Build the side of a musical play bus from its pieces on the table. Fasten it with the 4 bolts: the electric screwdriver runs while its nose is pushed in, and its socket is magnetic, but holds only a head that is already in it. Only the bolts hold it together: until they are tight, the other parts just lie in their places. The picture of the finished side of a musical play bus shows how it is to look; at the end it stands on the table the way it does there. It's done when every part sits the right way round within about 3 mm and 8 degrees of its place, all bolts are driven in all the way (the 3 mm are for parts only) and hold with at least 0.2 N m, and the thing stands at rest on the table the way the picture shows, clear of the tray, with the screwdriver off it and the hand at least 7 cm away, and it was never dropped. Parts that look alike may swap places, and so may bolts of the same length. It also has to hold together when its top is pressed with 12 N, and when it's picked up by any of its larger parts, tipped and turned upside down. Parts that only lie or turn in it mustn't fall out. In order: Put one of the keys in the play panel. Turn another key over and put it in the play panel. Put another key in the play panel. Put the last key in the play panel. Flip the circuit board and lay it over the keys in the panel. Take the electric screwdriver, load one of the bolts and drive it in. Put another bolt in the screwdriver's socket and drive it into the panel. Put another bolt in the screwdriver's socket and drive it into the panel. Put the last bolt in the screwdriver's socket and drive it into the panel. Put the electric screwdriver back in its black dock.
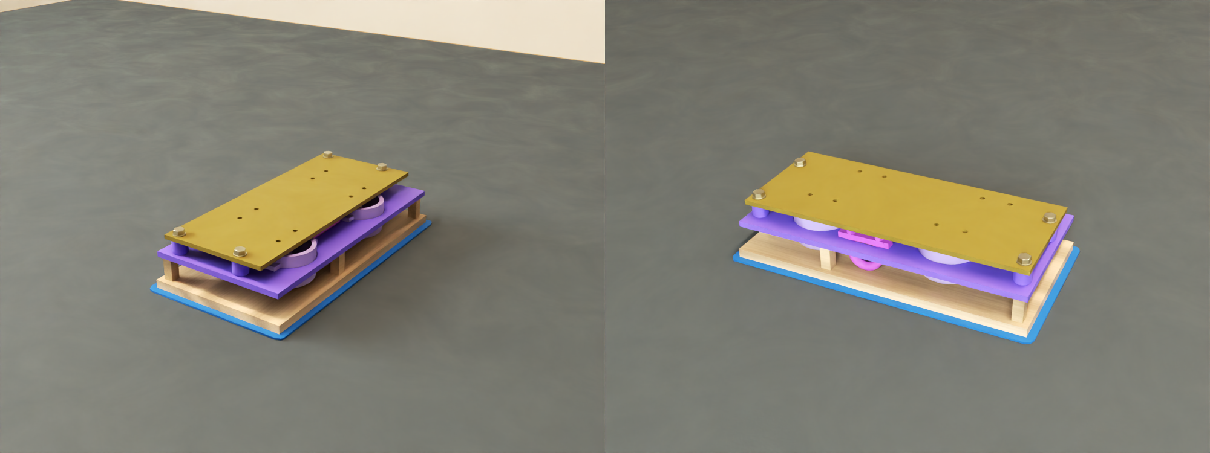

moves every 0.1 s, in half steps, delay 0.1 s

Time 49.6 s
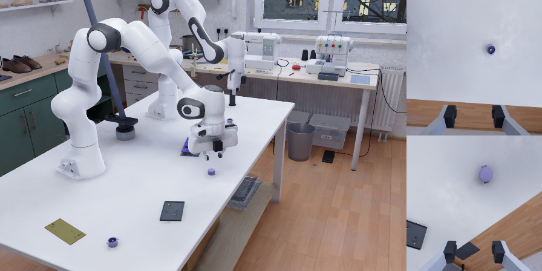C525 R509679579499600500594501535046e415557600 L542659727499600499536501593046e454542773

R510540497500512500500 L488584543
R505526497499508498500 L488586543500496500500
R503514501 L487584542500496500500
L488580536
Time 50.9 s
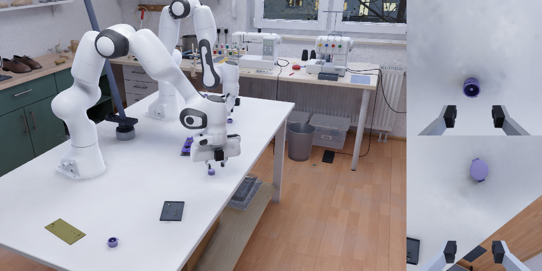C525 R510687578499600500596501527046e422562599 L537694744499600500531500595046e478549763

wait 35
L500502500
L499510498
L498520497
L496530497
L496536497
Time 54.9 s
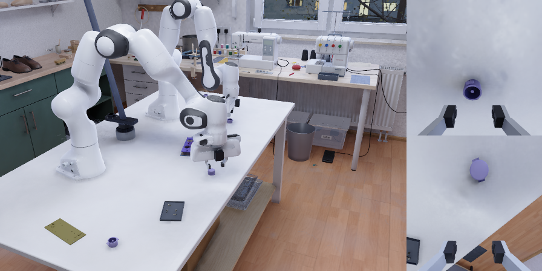C525 R510687578499600500596501527046e422562599 L537696743499600500531500595046e480550762

L496534497499502498500
L498526497
L500516500
L500510500
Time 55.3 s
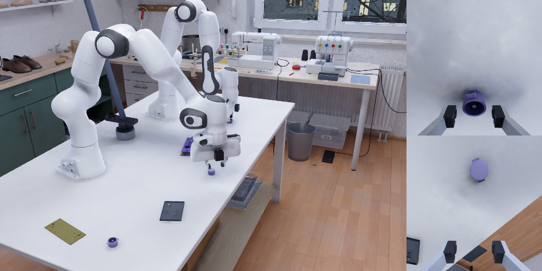C525 R510687578499600500596501527046e422562599 L536703743500600500532500595046e487554759

hold
hold
hold
L500500500500500500474
hold
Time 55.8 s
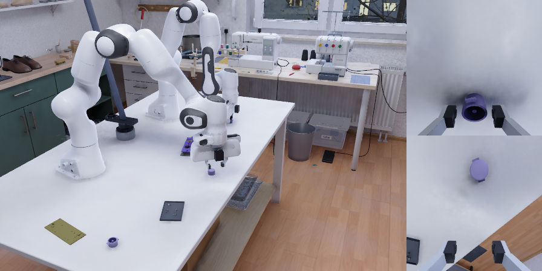C525 R510687578499600500596501527046e422562599 L536704743500600500532500595046e488555759

hold
hold
hold
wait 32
L500496500
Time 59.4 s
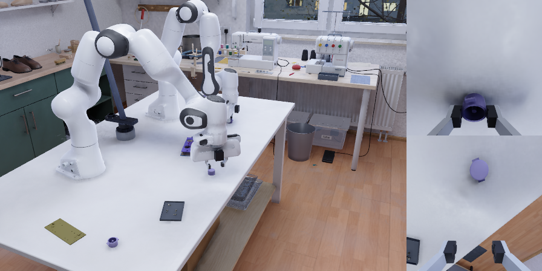C525 R510687578499600500596501527046e422562599 L536704743500600500532500595031e488555759

L500492500
L500484500
L500476500
L499466498500504500500
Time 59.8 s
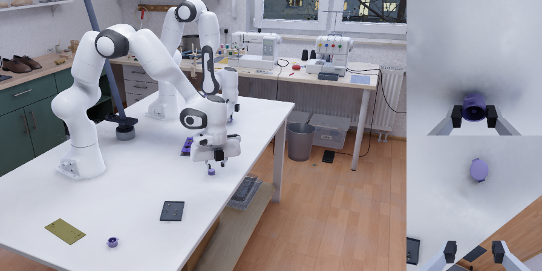C525 R510687578499600500596501527046e422562599 L536701743500600500532500595031e486554760

L498456492500510500500
L497446481501522502500
L496440472501532502500
L493434463501546502500
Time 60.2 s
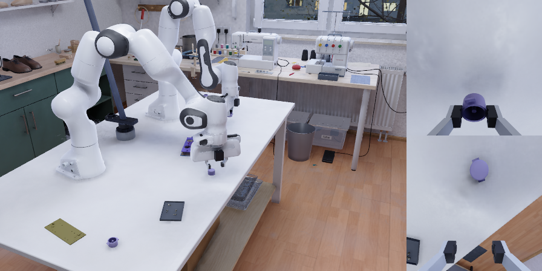C525 R510687578499600500596501527046e422562599 L535692740500600500543500590031e477549763

L491430455500556500500
L492428448500564500500
L490430444501568502500
L489436442501570502500
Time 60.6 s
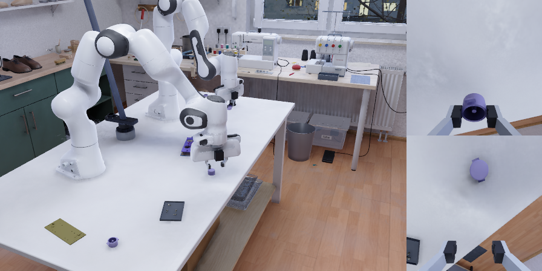C525 R510687578499600500596501527046e422562599 L534677730500600500576500565031e463544767

L487442443501570502500
L482450443501570502500
L482456443500568500500
L479464445500566500500
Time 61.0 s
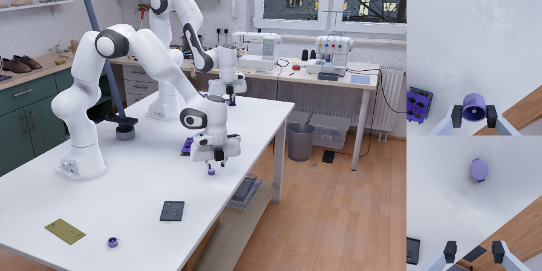C525 R510687578499600500596501527046e422562599 L530665718500600501598500517031e455542770

L478470448498564501500
L478474448499566503500
L478478448501566502500
L473484447500568500500
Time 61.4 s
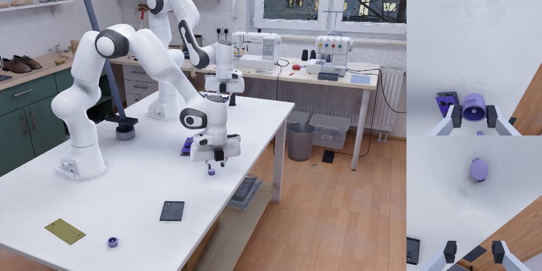C525 R510687578499600500596501527046e422562599 L526659707499600501595501468031e452542771

L470488446498568501500
L468494447498568501500
L468498447500570500500
L466500448500570500500
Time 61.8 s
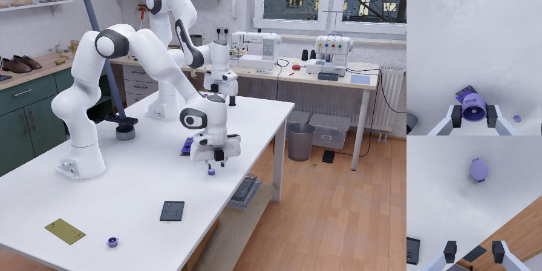C525 R510687578499600500596501527046e422562599 L519657696500600501567501426031e452542769

L465506449500568500500
L464512451498566501500
L462516452498564501500
L460520453500564500500
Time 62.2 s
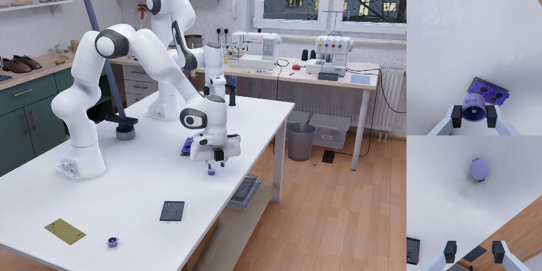C525 R510687578499600500596501527046e422562599 L512659685500600501522501402031e453543766

L458526453500568500500
L455530452501570502500
L453536453501570502500
L450542455498568501500
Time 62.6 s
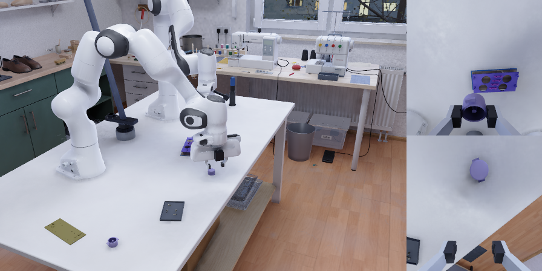C525 R510687578499600500596501527046e422562599 L503664675499600501472501404031e456544759

L450550455498568501500
L448556456498570501500
L443564459500570500500
L444566460498566501500
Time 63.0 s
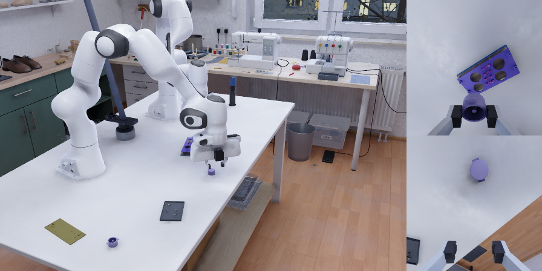C525 R510687578499600500596501527046e422562599 L492675666499600501428500431031e460548749

L447568463498562501500
L457564469498552501500
L469558476497540499500
L478548485497526499500
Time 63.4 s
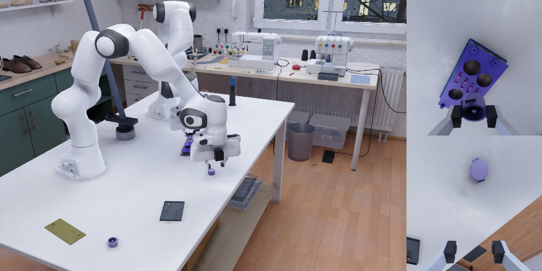C525 R510687578499600500596501527046e422562599 L482689658499600502405500467031e466554737

L485538490500516500500
L493526495500508500500
L499516498
L502508499
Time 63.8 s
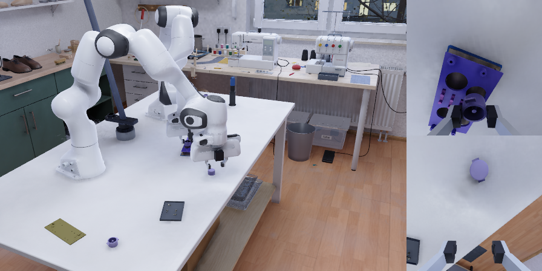C525 R510687578499600500596501527046e422562599 L479696657500600501402500478031e468559731

L502504499500500500500
L500500500
hold
hold
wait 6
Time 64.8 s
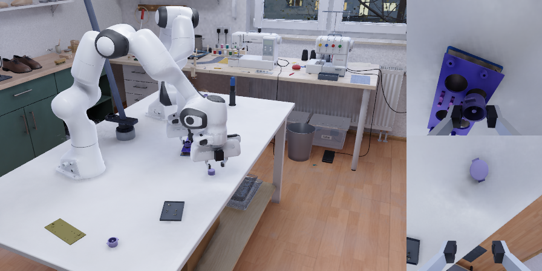C525 R510687578499600500596501527046e422562599 L479697656500600501402500478031e469559730

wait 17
L499502498500502500500
L496504497
L495506496500514500500e496504493
L496506497500534500500
L497506499500552500500
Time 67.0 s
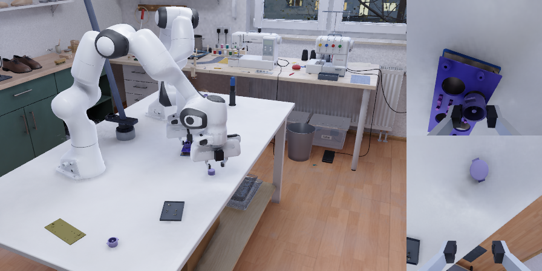C525 R510687578499600500596501527046e422562599 L478698656500600501401500486031e469560730

L500506500500560500500
L500506500498558501500
L500508500498552501500
L500508500500538500500
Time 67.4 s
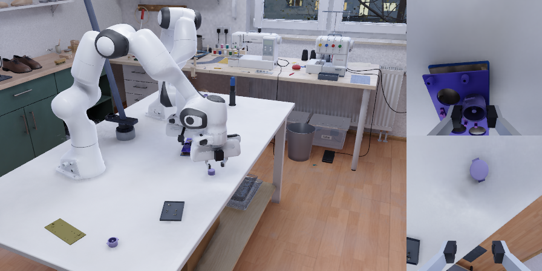C525 R510687578499600500596501527046e422562599 L478699656500600500404500528031e472561730

L500508500e517508497
L499508498500504500500
hold
L499504498
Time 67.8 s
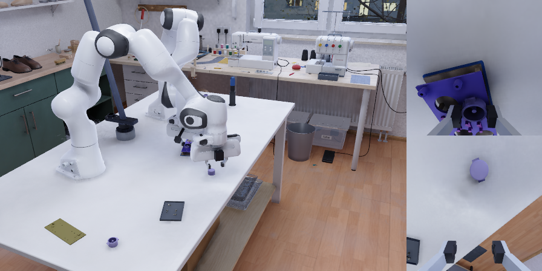C525 R510687578499600500596501527046e422562599 L478701656500600501408500540031e475563729

hold
hold
L500502500
hold
hold
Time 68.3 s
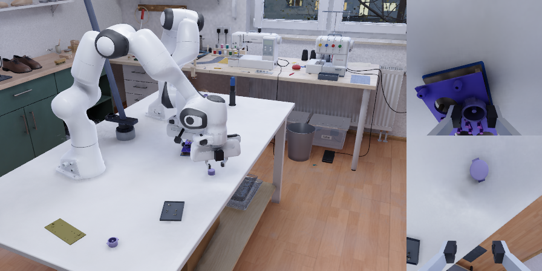C525 R510687578499600500596501527046e422562599 L478701656500600500408500540031e475563729

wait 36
L500500500500500500515
L500500500500500500503
hold
hold
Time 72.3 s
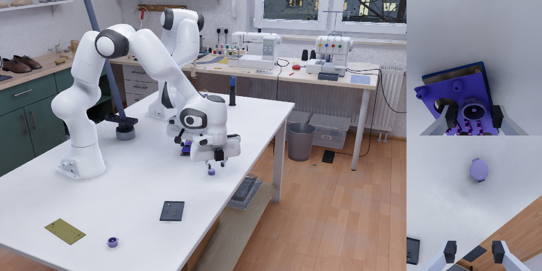C525 R510687578499600500596501527046e422562599 L478701656500600500408500540046e475563729

R501500502
R499502510 L500496500
R498504522 L500488500
R495508537 L500480500
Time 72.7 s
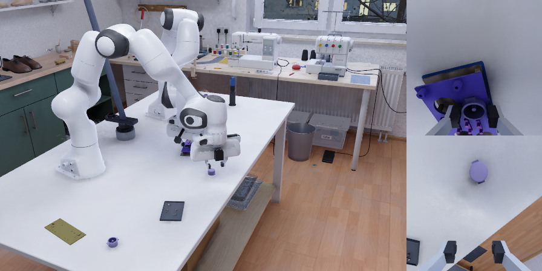C525 R510687580499600500596501527046e422562599 L478701656500600500408500540034e475563729

R491512550 L501474502500498500500
R490518565 L506464503500492500500
R491522567 L516456507501484502500
R490524560 L525450511500472500500
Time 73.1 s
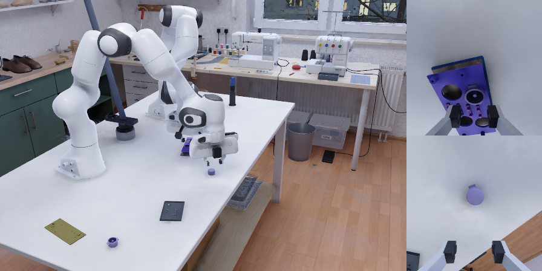C525 R509690591499600500596501526046e422562602 L479694656500600500407500536034e474560733

R489522547 L535450517500460500500
R492516532 L543450524500452500500
R496510518 L550454529501444502500
R497504506 L554456532500436500500
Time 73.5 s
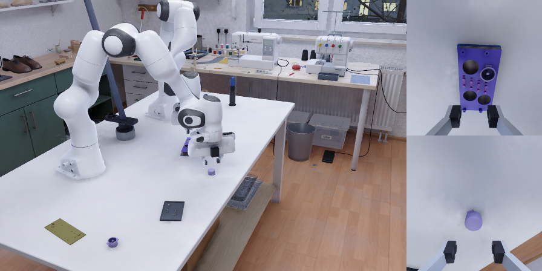C525 R507694600499600499596501527046e424563606 L487684660500600500400500506034e470553741

L554458536502432499500
R500500500 L555458538500432500500
L553462542500432500500
L550466541500434500500
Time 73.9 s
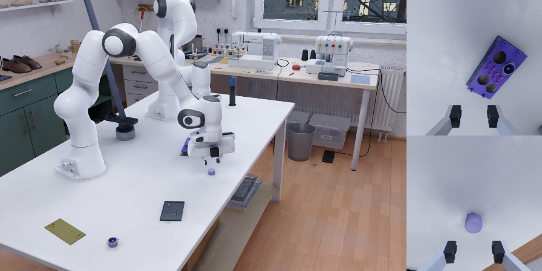C525 R507694600499600500596501527046e424563606 L498675668500600500410500457034e465549749

L546466538502436499500
L548470542502434499500
L548472545500432500500
L547474547500432500500
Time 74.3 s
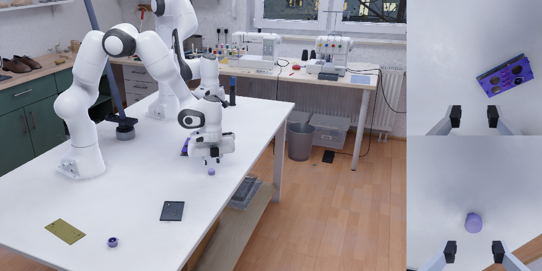C525 R507694600499600500596501527046e424563606 L508668677500600500441500419034e461546756

L546474546501434502500
L541478546501436502500
L539480545500436500500
L538482548502434499500
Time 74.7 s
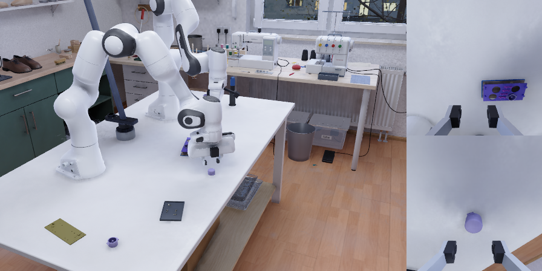C525 R507694600499600500596501527046e424563606 L518663686499600500487500401034e458544761

L538484548502434499500
L535488547500436500500
L531490544500442500500
L525492537500454500500
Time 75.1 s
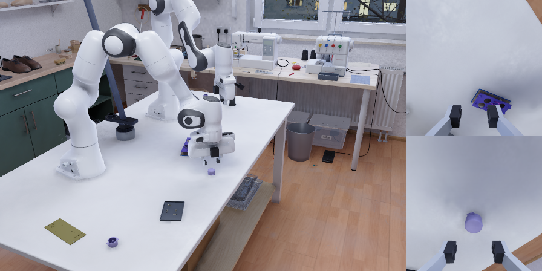C525 R507694600499600500596501527046e424563606 L525660696499600500535500406034e455543765

L519494526500466500500
L512496518500478500500
L509498511502486499500
L503500505502494499500
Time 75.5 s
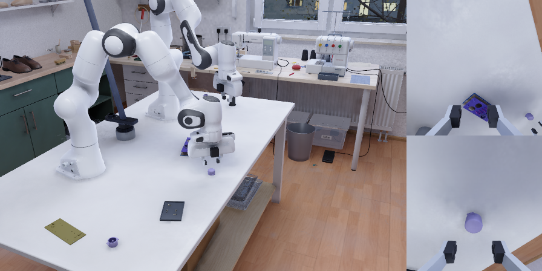C525 R507694600499600500596501527046e424563606 L529659702499600500555500417034e455543766

L501500502
hold
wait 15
R500502500
R500506500
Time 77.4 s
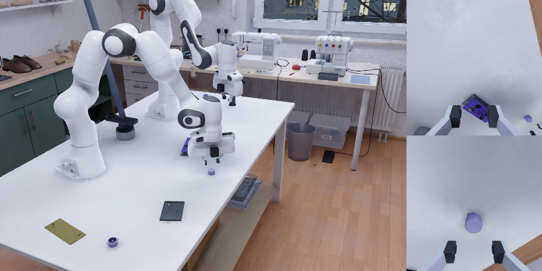C525 R507694600499600500596501527046e424563606 L529659702500600500557501418034e454543767

R498514501
R498522501500502500500
R498528501
R500528500
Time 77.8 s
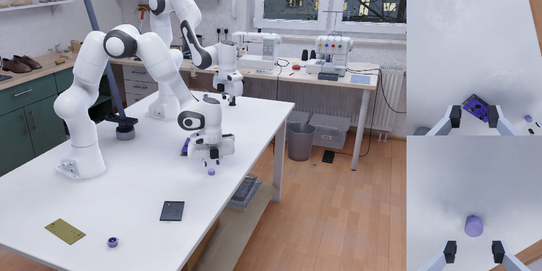C525 R506697600499600500597501526046e425564606 L529659702500600500557500418034e454543767

R500526500
R500522500
R501516502
R498512501
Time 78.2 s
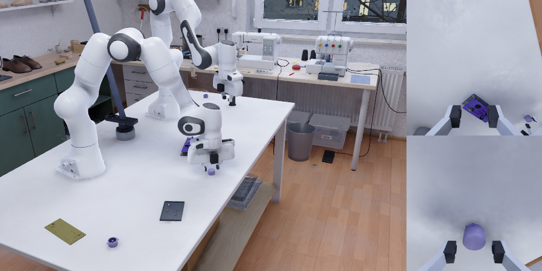C525 R506702600499600500597501526046e428567606 L529659702500600500557501418034e454543767

R500508500
hold
hold
R500500500500500500474
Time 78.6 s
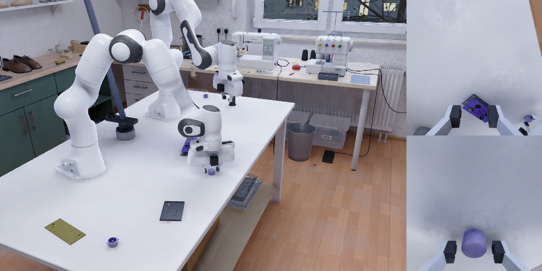C525 R506704600499600500597501526046e429568606 L529659702500600500557501418034e454543767

hold
hold
hold
hold
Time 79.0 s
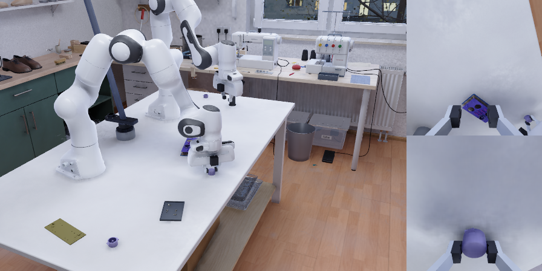C525 R506704600499600500597501526030e429568606 L529659702500600500557500418034e454543767

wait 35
R500500500
R500496500 L500500496497498502500
R500490500 L498498492491496505512
R500482500 L495496482483494510500
R500474500 L491492475474492515500
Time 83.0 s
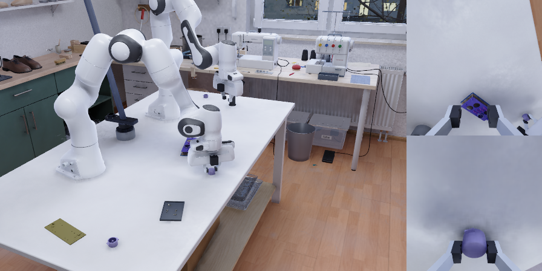C525 R506703600499600500597501526030e429568606 L529659701498600497558499419034e455543767

R497462504503500498500 L488492466465488519500
R492450507506502499500 L486490458461484524500
R487434510510504497500 L482490451455482530500
R482424512513506495500 L481492449452482533500
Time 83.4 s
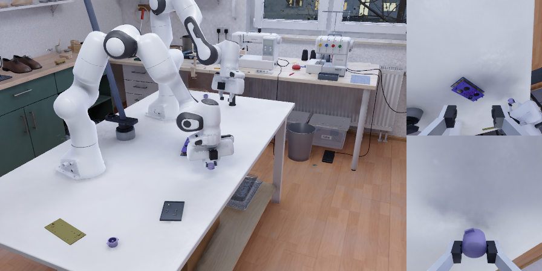C525 R505696601500600502597499525030e424563606 L527657694486596474565489425046e455543767

R476416518519506494500 L478494448450482537500
R473412522521508493500 L476496445446484539500
R470408524526510493500 L476496445447486541500
R467404527529510491500 L477498446450486542500
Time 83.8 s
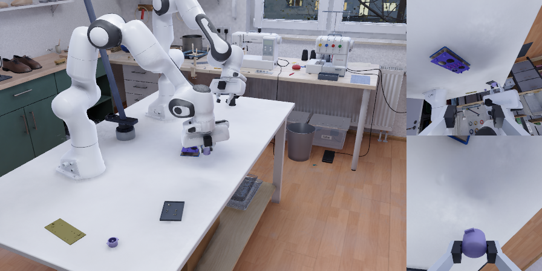C525 R501679604506599513598491520030e410553606 L522656683470574440578483440046e460544764

R467402532535510490500 L477500446449488544500
R468404538538512490500 L474504446450490546500
R471412539541514491500 L475504447454492544500
R476420543545512491500 L475504450459496537500
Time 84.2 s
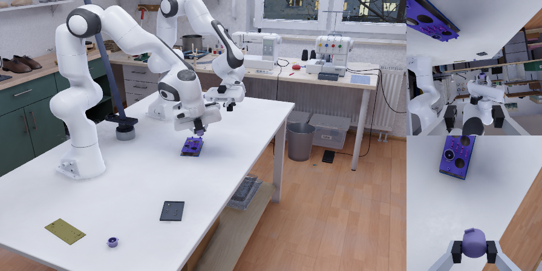C525 R494659611516592535598480508030e391545611 L517656671459537417587489453046e471548758

R484428550553512489500 L475506455466496530500
R491434558559514488500 L475504455472498524500
R498450563563514490500 L476502461482500517500
R507470562566512491500 L482502467490500510500
